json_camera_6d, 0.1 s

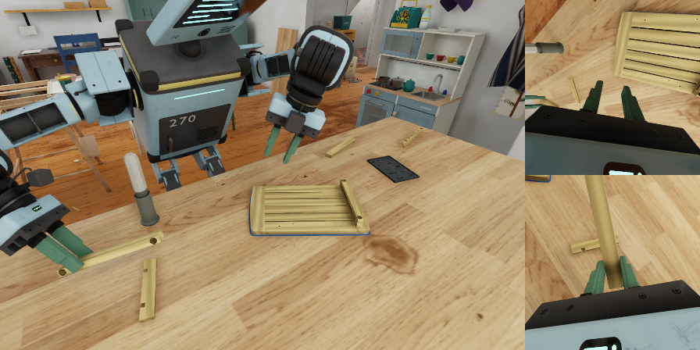R -323 148 485, 65 72 26, 13 23 -96, 27. L 34 -47 613, -34 77 53, 93 34 10, 34. Base. Camera 506, -1 -84 -55
{"right": {"position": [-0.323, 0.148, 0.485], "rotation": [0.750, -0.659, -0.054, 0.134, 0.232, -0.964], "gripper": 0.027}, "left": {"position": [0.034, -0.047, 0.613], "rotation": [0.104, -0.534, 0.839, 0.934, 0.343, 0.103], "gripper": 0.034}, "base": [0.000, 0.000, 0.000]}

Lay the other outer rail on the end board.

{"right": {"position": [-0.293, 0.126, 0.494], "rotation": [0.673, -0.736, 0.068, 0.234, 0.124, -0.964], "gripper": 0.015}, "left": {"position": [-0.006, -0.062, 0.594], "rotation": [0.120, -0.524, 0.843, 0.906, 0.404, 0.122], "gripper": 0.034}, "base": [0.000, 0.000, 0.000]}
